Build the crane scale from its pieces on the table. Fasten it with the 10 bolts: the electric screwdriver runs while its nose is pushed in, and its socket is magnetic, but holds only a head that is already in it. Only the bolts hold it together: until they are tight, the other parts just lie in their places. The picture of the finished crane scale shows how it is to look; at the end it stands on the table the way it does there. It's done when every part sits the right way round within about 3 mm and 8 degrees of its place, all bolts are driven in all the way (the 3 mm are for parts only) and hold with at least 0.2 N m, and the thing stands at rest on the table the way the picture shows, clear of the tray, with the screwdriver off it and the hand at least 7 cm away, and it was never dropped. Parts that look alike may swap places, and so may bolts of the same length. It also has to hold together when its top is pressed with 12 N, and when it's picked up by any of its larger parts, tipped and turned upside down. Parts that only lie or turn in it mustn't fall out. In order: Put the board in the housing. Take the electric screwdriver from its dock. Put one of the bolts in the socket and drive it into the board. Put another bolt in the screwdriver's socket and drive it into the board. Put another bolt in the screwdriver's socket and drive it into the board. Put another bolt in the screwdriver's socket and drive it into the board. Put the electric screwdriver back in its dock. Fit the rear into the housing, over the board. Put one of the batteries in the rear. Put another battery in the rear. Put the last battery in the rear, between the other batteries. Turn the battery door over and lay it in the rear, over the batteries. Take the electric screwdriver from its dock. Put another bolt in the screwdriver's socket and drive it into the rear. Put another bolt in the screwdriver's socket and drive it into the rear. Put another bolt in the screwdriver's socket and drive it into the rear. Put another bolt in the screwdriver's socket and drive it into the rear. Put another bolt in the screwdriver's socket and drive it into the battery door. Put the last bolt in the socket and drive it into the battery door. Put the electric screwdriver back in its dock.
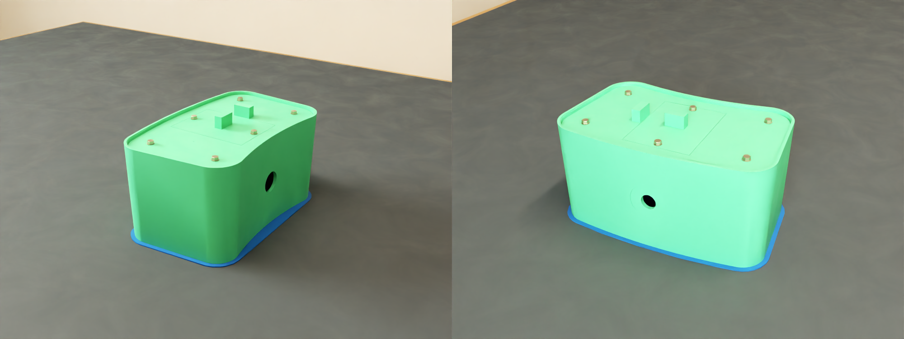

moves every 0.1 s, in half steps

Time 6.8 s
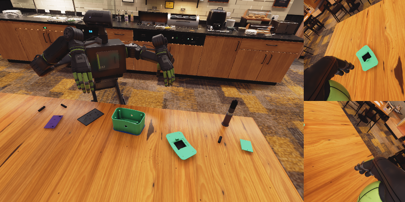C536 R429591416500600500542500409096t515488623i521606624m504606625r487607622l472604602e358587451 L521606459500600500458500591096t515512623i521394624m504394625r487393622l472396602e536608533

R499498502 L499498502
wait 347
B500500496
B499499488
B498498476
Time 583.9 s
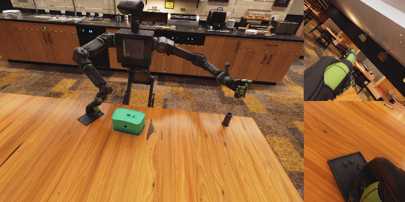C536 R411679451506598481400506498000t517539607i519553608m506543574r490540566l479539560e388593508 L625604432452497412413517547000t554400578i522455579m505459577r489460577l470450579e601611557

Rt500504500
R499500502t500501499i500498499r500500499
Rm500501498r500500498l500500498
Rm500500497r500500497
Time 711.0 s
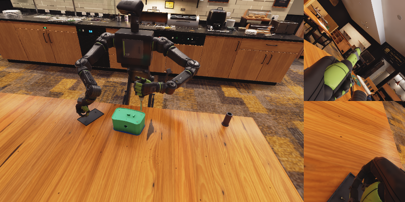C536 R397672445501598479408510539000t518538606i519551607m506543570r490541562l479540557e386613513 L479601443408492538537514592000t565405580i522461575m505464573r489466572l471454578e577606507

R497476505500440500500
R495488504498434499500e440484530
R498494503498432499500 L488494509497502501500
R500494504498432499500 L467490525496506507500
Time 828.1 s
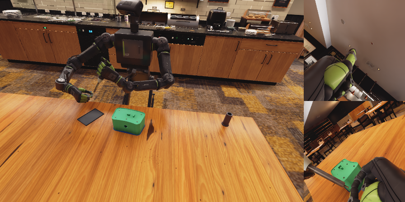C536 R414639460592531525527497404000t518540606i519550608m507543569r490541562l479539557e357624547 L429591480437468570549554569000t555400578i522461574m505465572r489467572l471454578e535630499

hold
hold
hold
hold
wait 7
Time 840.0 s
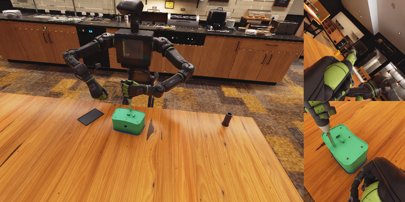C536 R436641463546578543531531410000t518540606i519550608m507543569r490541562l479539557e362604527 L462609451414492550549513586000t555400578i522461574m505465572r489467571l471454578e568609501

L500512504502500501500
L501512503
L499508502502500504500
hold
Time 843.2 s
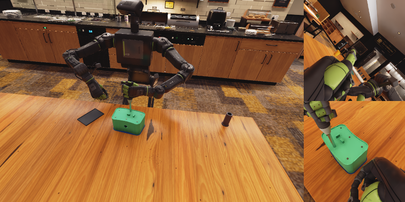C536 R436641463546578543531531410000t518540606i519550608m507543569r490541562l479539557e362604527 L462610451414492550549514586000t555400578i522461574m505465572r489467571l471454578e567610501

hold
L499510502503500502500
hold
hold
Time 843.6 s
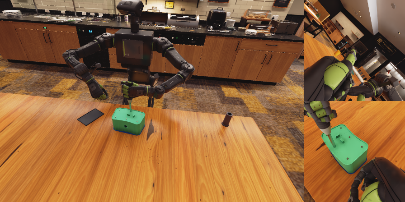C536 R436641463546578543531531410000t518540606i519550608m507543569r490541562l479539557e362604527 L462611451414492550549514586000t555400578i522461574m505465572r489467571l471454578e567610501

hold
hold
hold
Lr500499495
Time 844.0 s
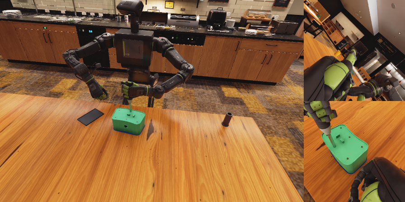C536 R436641463546578543531531410000t518540606i519550608m507543569r490541562l479539557e362604527 L462611451414492550548514586000t555400578i522461574m505465572r489467571l471454578e567610501

L501510503
hold
hold
hold
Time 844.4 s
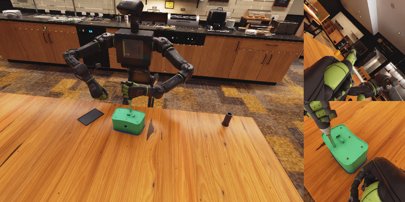C536 R436641463546578543531531410000t518540606i519550608m507543569r490541562l479539557e362604527 L462611451414492550549514586000t555400578i522461574m505465572r489467571l471454578e567610501

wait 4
L499508502503500502500
L499504502503500499500
L501486503501500498500
L503452502
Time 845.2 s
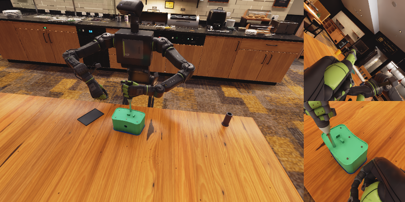C536 R436642463546578543531531410000t518540606i519550608m507543569r490541562l479539557e362604527 L462609451414493550549513586000t555400578i522461574m505465572r489467571l471454578e568609501

L503434502
L501454505i500499496
hold
hold
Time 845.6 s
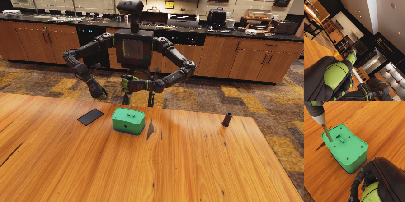C536 R436641463546578543531531410000t518540606i519550608m507543569r490541562l479539557e362604527 L462601452414492550549513586000t555400578i522461574m505465572r489467571l471454578e569605501

hold
hold
hold
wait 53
L503496502
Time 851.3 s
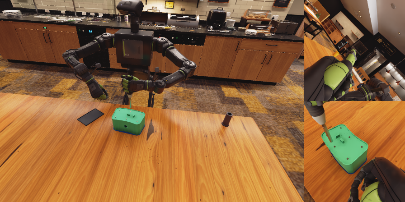C536 R436642463546578543531531410000t518540606i519550608m507543569r490541562l479539557e362604527 L462601451414492550549513586000t555400578i522461574m505465572r489467571l471454578e569605501

L529496498498492499500
L559498495498484499500
L585498494500476500500
L601496495500472500500
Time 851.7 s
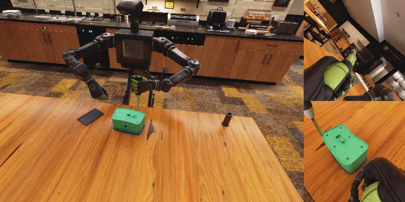C536 R436642463546578543531531410000t518540606i519550608m507543569r490541562l479539557e362604527 L477601449408492537536513592000t555400578i522461574m505465572r489467571l471454578e578605508

L608496494498472499500
L608494494498472499500
L605496495498470499500
L605498495498470499500
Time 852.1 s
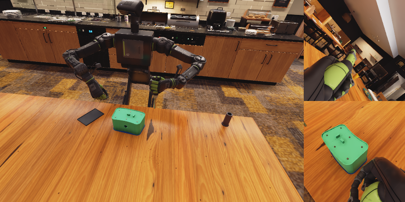C536 R436641463546578543531531410000t518540606i519550608m507543569r490541562l479539557e362604527 L501601446401492515514514598000t555400578i522461574m505465572r489467571l471454578e592603523

L605498495500472500500
L605498495500472500500
L604498494498472499500
L602496493498472499500
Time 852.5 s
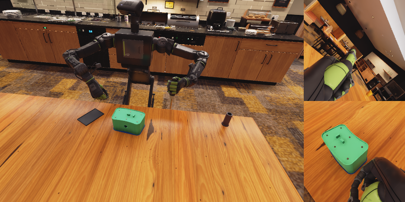C536 R436641463546578543531531410000t518540606i519550608m507543569r490541562l479539557e362604527 L522601444400492496495514599000t555400578i522461574m505465572r489467571l471454578e600599537

L600496492500470500500
L601496495500470500500
L600494496498470499500
L600494496498470499500
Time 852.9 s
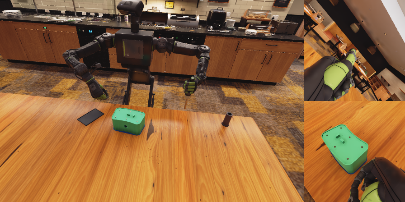C536 R436641463546578543531531410000t518540606i519550608m507543569r490541562l479539557e362604527 L545601441404492473472514595000t555400578i522462574m505465572r489467571l471454578e603592547

L598496495501472498500
L596496494501472498500
L598498495500470500500
L600498496500470500500
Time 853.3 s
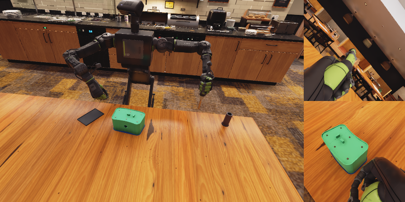C536 R436641463546578543531531410000t518540606i519550608m507543569r490541562l479539557e362604527 L568601438412492452452514586000t555400578i522462574m505465572r489467571l471454578e605586552

L602496493500470500500
L602496488500470500500
L602498488501470498500m500498495
L601498490501470498500
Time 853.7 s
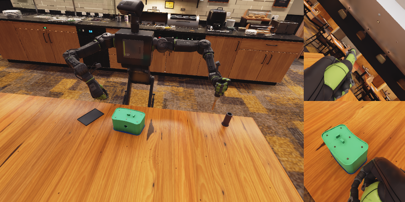C536 R436642463546578543531531410000t518540606i519550608m507543569r490541562l479539557e362604527 L595602434427492432431514571000t555400578i522462574m505465572r489467571l471454578e605584554

L600498492500470500500
L598498495500470500500
L598498495501470498500
L594500495501470498500
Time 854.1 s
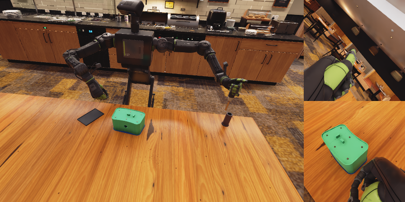C536 R436641463546578543531531410000t518540606i519550608m507543569r490541562l479539557e362604527 L618602432444492417417514554000t555400578i522462574m505465572r489467571l471454578e605585552

L568514496500478500500
L538530495500486500500
L514524496
L502506501
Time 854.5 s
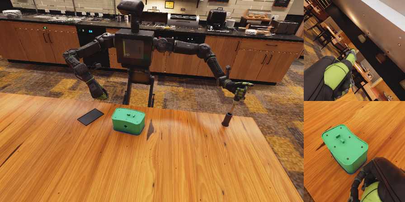C536 R436642463546578543531531410000t518540606i519550608m507543569r490541562l479539557e362604527 L626607431452491413413514547000t555400578i522462574m505465572r489467571l471454578e604590549

hold
L496494502
hold
L497498501503500499500
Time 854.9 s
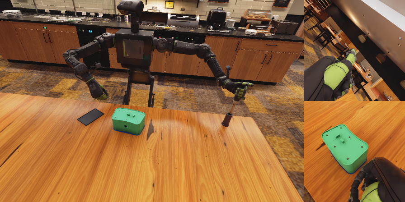C536 R436641463546578543531531410000t518540606i519550608m507543569r490541562l479539557e362604527 L626607431452492413413514547000t555400578i522462574m505465572r489467571l471454578e604590549

L498502503
L498504503503498499500
L498504503
L496506502
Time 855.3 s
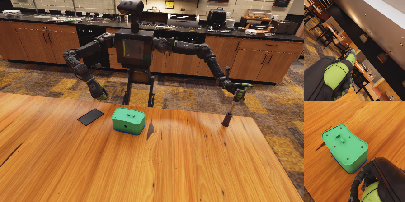C536 R436641463546578543531531410000t518540606i519550608m507543569r490541562l479539557e362604527 L626609431453493412412513546000t555400578i522462574m505465572r489467571l471454578e604590549

L496506502
L496506502
L498506503
L498508503
